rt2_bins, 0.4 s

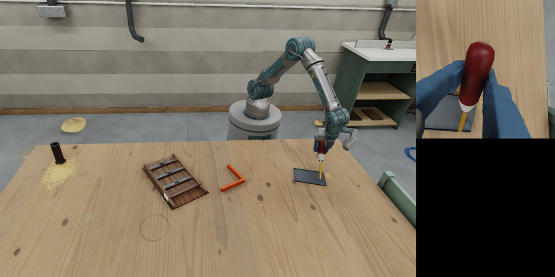R 508 213 855, -31 20 -93, 39 92 7, 32. Base. Camera 1516 -536 1654, -82 12 -56, 13 99 3

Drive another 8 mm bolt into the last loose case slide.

0 133 118 149 135 132 110 189 128 128 128
